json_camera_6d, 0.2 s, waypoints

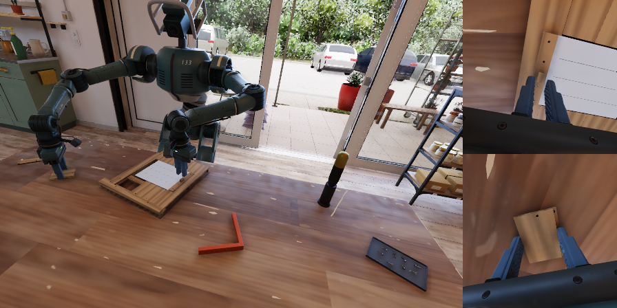R -675 71 839, -9 86 51, 39 50 -77, 49. L -190 69 804, -7 85 53, -89 -29 35, 16. Base. Camera 563, 8 -86 -51
{"right": {"position": [-0.675, 0.071, 0.839], "rotation": [0.916, -0.131, 0.379, 0.391, 0.497, -0.774], "gripper": 0.049}, "left": {"position": [-0.190, 0.069, 0.804], "rotation": [-0.447, 0.444, -0.776, -0.892, -0.289, 0.349], "gripper": 0.016}, "base": [0.000, 0.000, 0.000]}

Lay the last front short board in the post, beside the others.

{"right": {"position": [-0.672, 0.046, 0.823], "rotation": [0.920, -0.126, 0.372, 0.383, 0.498, -0.778], "gripper": 0.044}, "left": {"position": [-0.190, 0.069, 0.804], "rotation": [-0.448, 0.444, -0.776, -0.892, -0.289, 0.349], "gripper": 0.016}, "base": [0.000, 0.000, 0.000]}
